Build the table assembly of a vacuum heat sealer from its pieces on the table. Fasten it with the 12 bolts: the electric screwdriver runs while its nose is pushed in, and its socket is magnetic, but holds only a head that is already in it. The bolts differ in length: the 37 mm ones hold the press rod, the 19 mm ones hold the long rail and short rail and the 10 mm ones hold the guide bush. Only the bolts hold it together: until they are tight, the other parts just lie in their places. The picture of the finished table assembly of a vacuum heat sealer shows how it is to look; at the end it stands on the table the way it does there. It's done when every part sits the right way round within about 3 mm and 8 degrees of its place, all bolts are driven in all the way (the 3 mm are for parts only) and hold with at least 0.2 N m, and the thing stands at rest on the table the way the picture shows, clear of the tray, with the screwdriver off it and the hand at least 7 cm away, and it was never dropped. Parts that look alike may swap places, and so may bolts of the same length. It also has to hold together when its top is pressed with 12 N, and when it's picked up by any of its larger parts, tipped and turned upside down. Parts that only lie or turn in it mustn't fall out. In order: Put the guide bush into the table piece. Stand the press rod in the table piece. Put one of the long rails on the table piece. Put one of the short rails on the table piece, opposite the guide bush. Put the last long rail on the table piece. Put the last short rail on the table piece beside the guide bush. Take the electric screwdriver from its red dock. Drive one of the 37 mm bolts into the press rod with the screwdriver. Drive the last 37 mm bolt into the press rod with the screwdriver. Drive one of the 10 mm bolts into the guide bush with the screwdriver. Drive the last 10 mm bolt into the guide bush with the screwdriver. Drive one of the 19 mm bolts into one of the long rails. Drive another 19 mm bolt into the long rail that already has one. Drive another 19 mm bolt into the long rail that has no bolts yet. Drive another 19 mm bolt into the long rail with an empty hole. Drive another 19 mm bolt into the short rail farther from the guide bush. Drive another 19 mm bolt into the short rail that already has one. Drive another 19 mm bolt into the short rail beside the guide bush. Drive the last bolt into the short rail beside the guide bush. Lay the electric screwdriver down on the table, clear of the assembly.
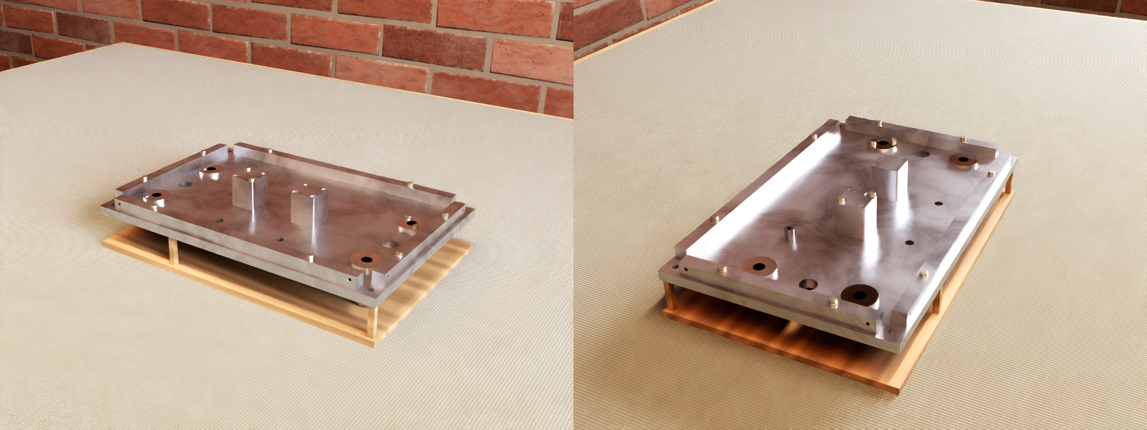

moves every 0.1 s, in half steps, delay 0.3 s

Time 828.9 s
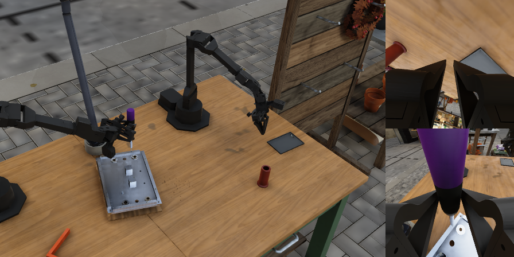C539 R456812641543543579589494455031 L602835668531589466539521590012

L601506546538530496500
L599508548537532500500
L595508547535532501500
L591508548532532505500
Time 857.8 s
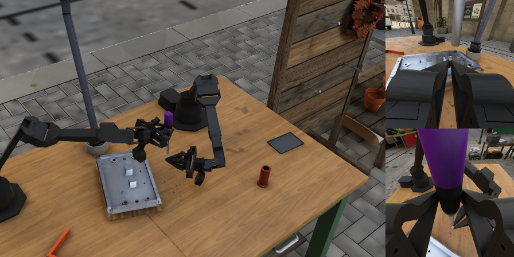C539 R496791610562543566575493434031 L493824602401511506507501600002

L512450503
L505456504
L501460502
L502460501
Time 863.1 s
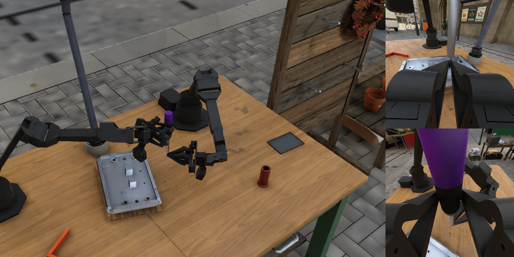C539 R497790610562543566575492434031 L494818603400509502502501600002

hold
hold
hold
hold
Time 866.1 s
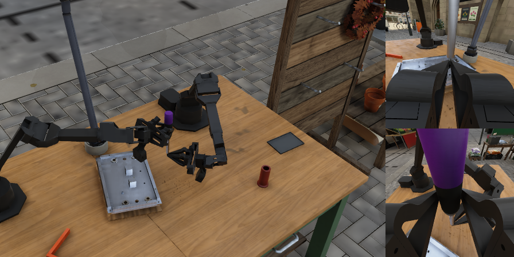C539 R497790610562543566575492434031 L494818603401509509510501600005

hold
R491460502 L502482501494500498500
R469450508503498490500 L525476507495498496500
R441444517503496488500 L550472520492494490500
R411430530 L576468540490490483500
R394432539504494485500 L594466559488484474500
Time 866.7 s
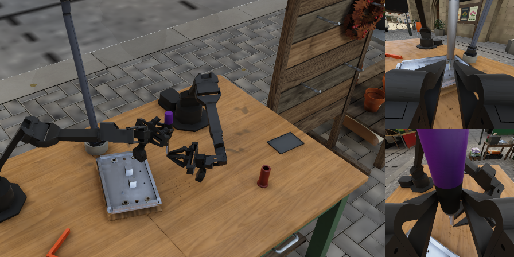C539 R497791610562543565575492434031 L494818603401509510510501600012

R383444549506492487500 L592476579489482466500
R378462554505490489500 L580488593490480462528
R376476553505490491500 L571496598493478459500
R378484552505490491500 L563500596494478461500
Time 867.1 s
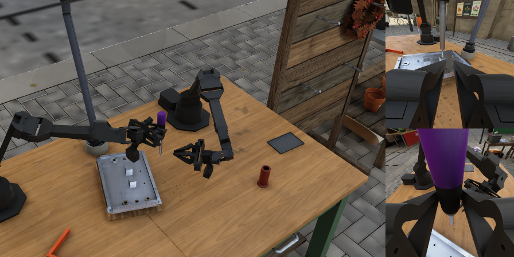C539 R488792611561544566576492435031 L502818607402516506507501600012

R380486550506488493500 L557500588495478464500
R383490549506488493500 L547500577496480468500
R383492547506488493500 L537496562495482472500
R383494547506488493500 L527494545496486478500
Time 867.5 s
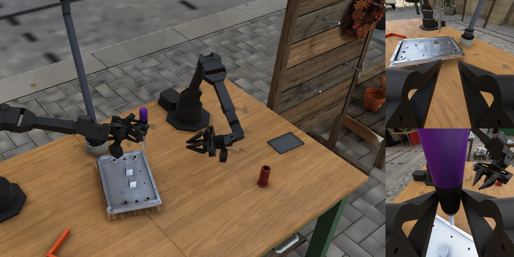C539 R470795619557543570580491440031 L514819621407535495496502600031

R385496547506488493500 L519490528
R392498545506488493500 L514490516494494490500
R408504539506488493500
R428510530507490496500
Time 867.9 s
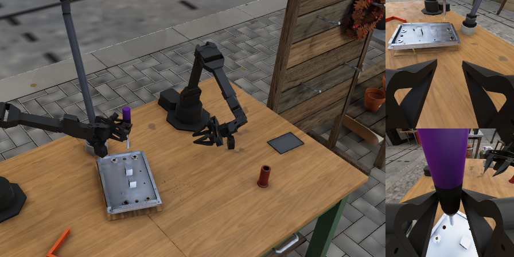C539 R453800626552543574584492446031 L521821632414549487486502599040

R451516520507494498500 L504486501495500496500
R470514512504496499500 L502486501
R483504508
R492494506
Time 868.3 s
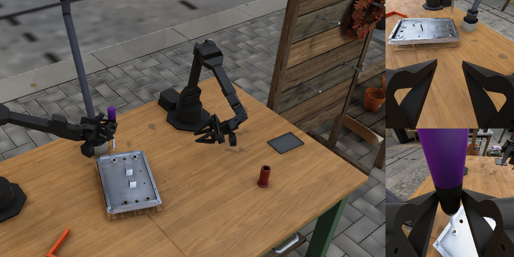C539 R438806632546543578587493452031 L522821634416551485484503599040

R496490505
R498486506
hold
hold
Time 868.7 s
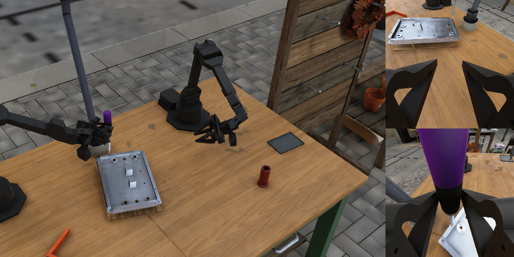C539 R434811633544543578588494453031 L522821634416552485484502599040

hold
hold
hold
hold
hold
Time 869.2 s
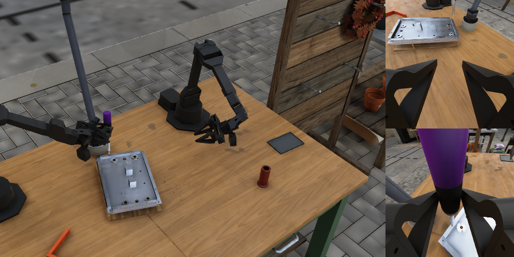C539 R434811633545543578588494453031 L522821634416552485484502599040

hold
hold
hold
hold
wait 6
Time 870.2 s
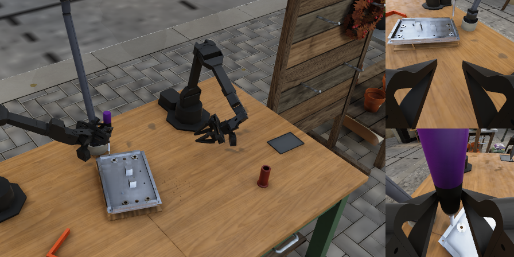C539 R433811633544543578588494453031 L522821634416552485484502599040

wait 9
R500486506
R500490508
R500494508505498497500
R497496510
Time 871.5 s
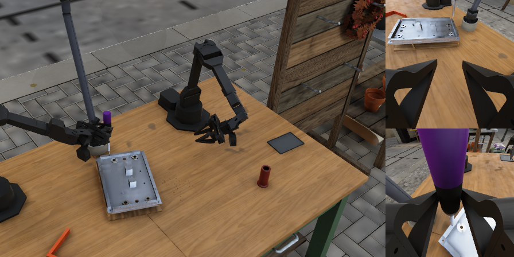C539 R433811633544543578588494453031 L522821634416552485484502599040

R498494508
R498492506
R498492506
R496492505
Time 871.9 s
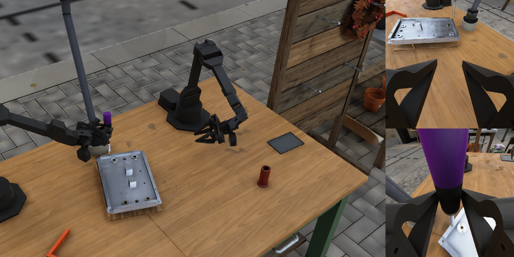C539 R433813634544543579588494454031 L522821634416552485484502599040

R499492504
R499492502
R501488502502500499500
hold
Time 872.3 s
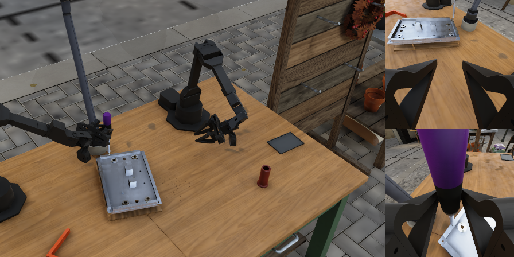C539 R433814634544543579588494454031 L522821634416552485484502599040

R501486502
hold
R503484503503500497500
hold
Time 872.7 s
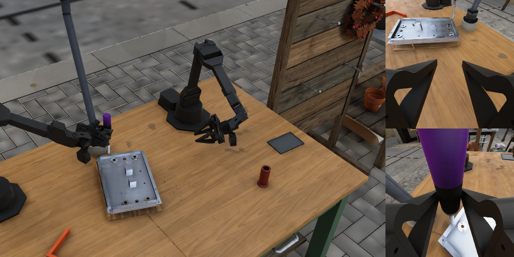C539 R433815634544543579589494454031 L522821634416552485484502599040

hold
hold
hold
hold
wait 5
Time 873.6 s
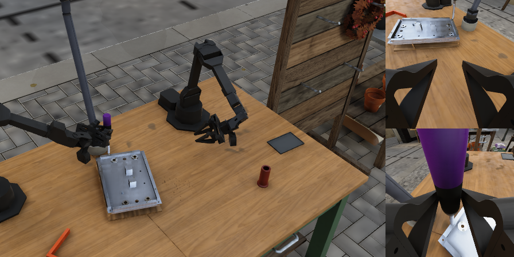C539 R433815634544543579589494454031 L522821634416552485484502599040

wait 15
R503486505
R503490505
R503492505
R501496504505500497500
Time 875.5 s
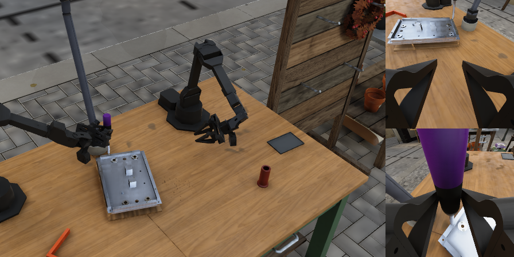C539 R433815634544543579589494454031 L522821634416552485484502599040

R501496504
R499498504502498499500
R499500502
R498506499500498500500
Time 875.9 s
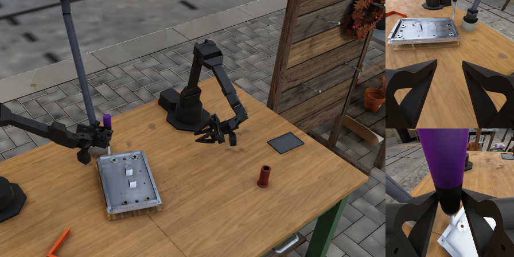C539 R433816634544543579589494454031 L522821634416552485484502599040

R496512499498498501500
R494516498
R494516498497500503500
R494516498
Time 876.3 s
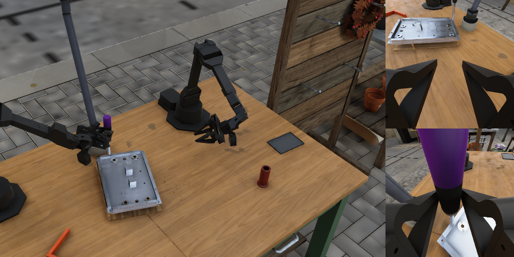C539 R433817634543542579589494455031 L522821634416552485484502599040

R494516498
hold
R494518498
hold
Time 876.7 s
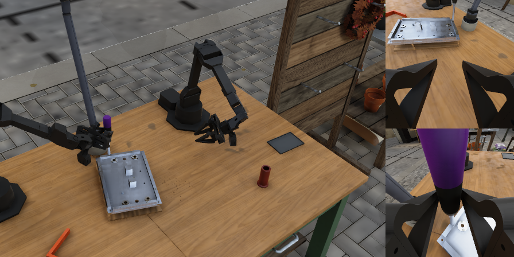C539 R433817634543543579589494455031 L522821634416552485484502599040

hold
R494518498
hold
R492518500
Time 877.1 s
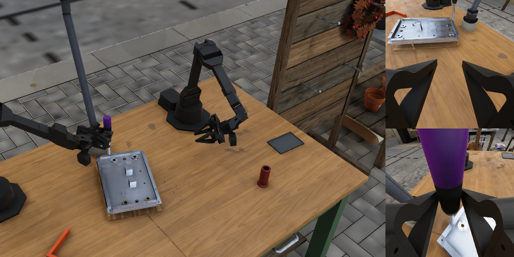C539 R433817634544542579589494454031 L522821634416552485484502599040

hold
R492518500
hold
R492518498495498503500
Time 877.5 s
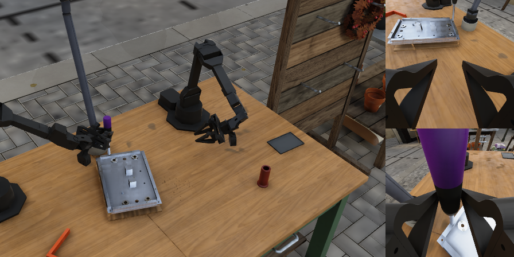C539 R433817634544542579589495454031 L522821634416552485484502599040

R494518498
hold
hold
hold
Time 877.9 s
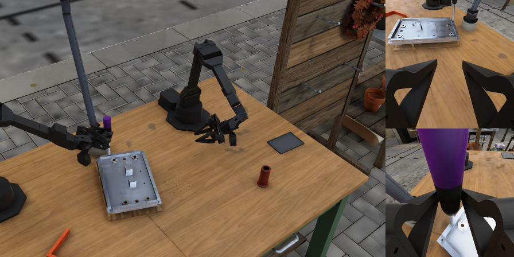C539 R433818634544542579589494454031 L522821634416552485484502599040

R496518499
hold
R496518499
hold
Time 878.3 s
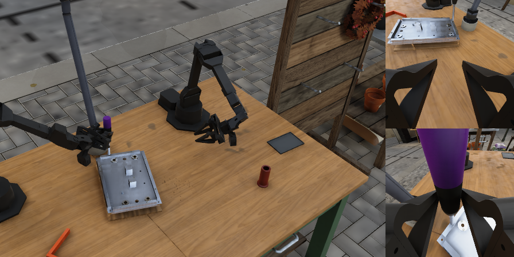C539 R433818634543543579589494454031 L522821634416552485484502599040

hold
R496518501
hold
hold
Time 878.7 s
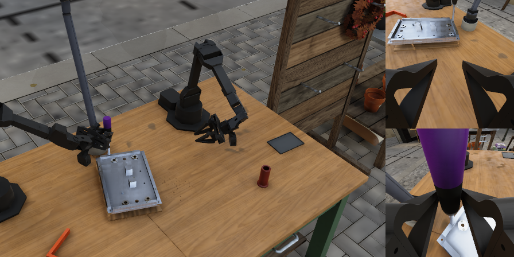C539 R433818634543543579589494455031 L522821634416552485484502599040

hold
R494518500
hold
hold
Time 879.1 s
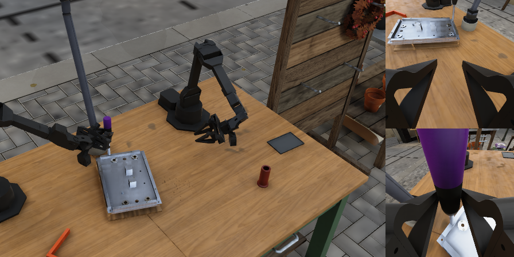C539 R433818634543543579589494454031 L522821634416552485484502599040

hold
hold
hold
hold
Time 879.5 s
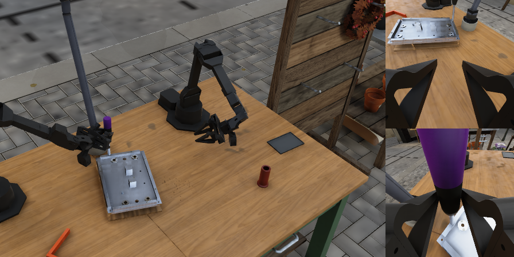C539 R433818634543543579589494454031 L522821634416552485484502599040

R494518500
hold
hold
R494518498
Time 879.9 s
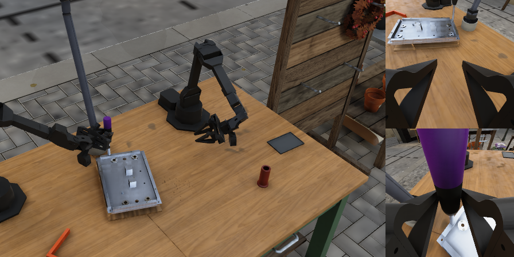C539 R433818634543543579589494454031 L522821634416552485484502599040

hold
hold
hold
hold
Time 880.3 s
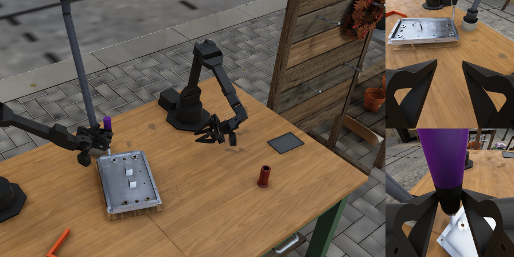C539 R433819634543543579589495454031 L522821634416552485484502599040

hold
hold
hold
hold
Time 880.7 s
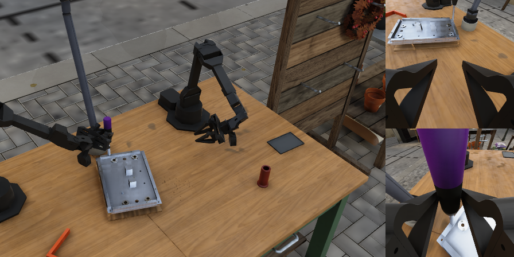C539 R433819634543543579589495454031 L522821634416552485484502599040

hold
hold
hold
hold
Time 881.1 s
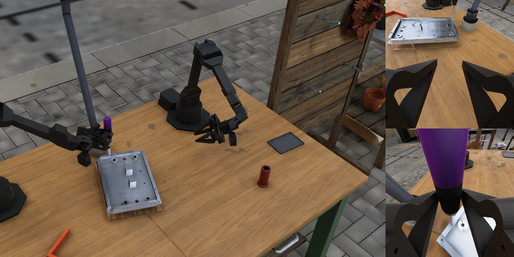C539 R433819634543543579589494455031 L522821634416552485484503599040

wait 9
R498510499498500501500
R504490499501500498500
R510472501502500492500
R512460501505502491500
R512452501
R512446503
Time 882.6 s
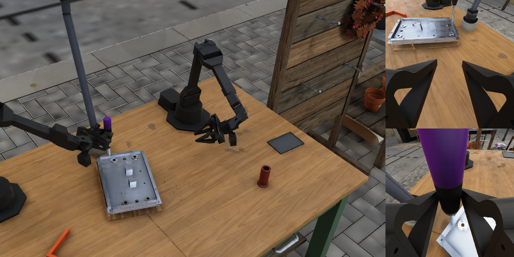C539 R433819634543543579589494455031 L522821634416552485484503599040

R512440503
R512426501505502489500
R511410499
R511404499506502487500
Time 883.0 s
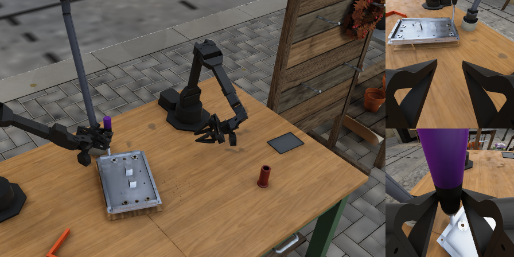C539 R433818634543543579589494454031 L522821634416552485484503599040

R509410496
R509424498
R509438498
hold
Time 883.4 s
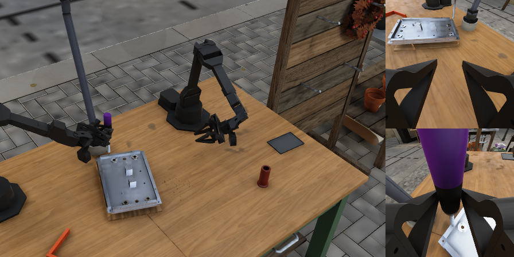C539 R433812634544543579589495454031 L522821634416552485484503599040

hold
hold
hold
hold
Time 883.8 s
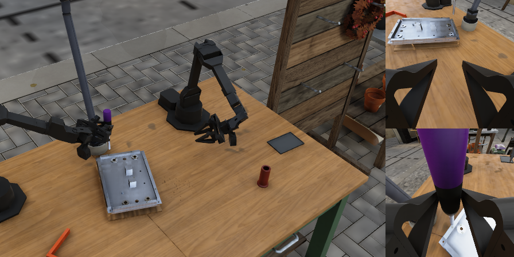C539 R434810634544543579588494454031 L522821634416552485484503599040

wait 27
R504458493501504490500
R499462479492504490500
R492470462482506491500
R481484449472506490500
R476496435465506490500
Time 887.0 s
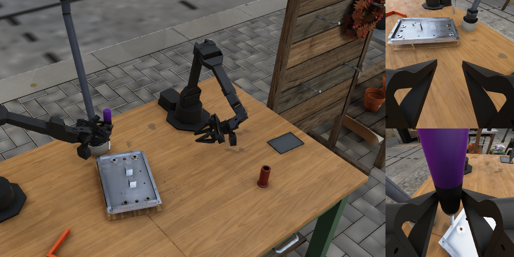C539 R434809634544543579588493454031 L522821634416552485484503599040

R476504427459506489500
R476506421455506490500
R475506416453506491500
R473508416451504491500
